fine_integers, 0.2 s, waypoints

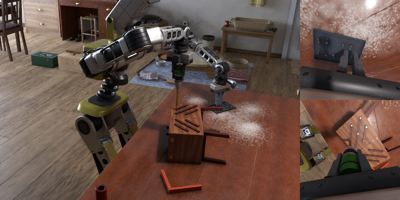R 347 32 317, 0 0 -100, 100 0 0, 37. L 421 434 48, 0 0 -100, -49 -87 0, 12. Base. Camera 987 -1352 885, -45 79 -41, 86 50 2
34734,3241,31665,22221,22169,-48,3664,42134,43413,4772,-30383,7939,53,1155,0,0,0

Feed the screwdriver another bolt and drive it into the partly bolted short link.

34673,2930,33166,22229,22155,-14,0,42114,43414,4811,-30383,7940,40,1155,1,-1,0
